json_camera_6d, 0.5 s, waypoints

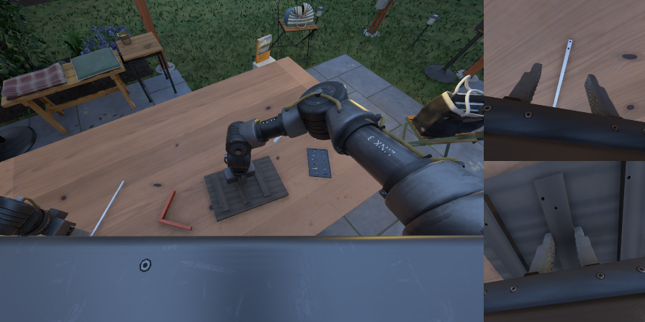R -10 91 778, 0 50 87, 94 -30 18, 29. L -554 234 616, 0 51 86, -98 -19 11, 64. Base. Head 0 60. Camera 746, 0 -50 -87
{"right": {"position": [-0.010, 0.091, 0.778], "rotation": [-0.347, -0.814, 0.466, 0.938, -0.299, 0.176], "gripper": 0.029}, "left": {"position": [-0.554, 0.234, 0.616], "rotation": [-0.220, 0.841, -0.494, -0.976, -0.188, 0.113], "gripper": 0.064}, "base": [0.000, 0.000, 0.000], "head": [-0.001, 1.048]}

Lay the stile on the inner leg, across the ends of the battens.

{"right": {"position": [-0.009, 0.090, 0.777], "rotation": [-0.349, -0.814, 0.465, 0.937, -0.302, 0.174], "gripper": 0.040}, "left": {"position": [-0.554, 0.234, 0.616], "rotation": [-0.219, 0.841, -0.494, -0.976, -0.188, 0.112], "gripper": 0.064}, "base": [0.000, 0.000, -0.001], "head": [0.001, 1.046]}
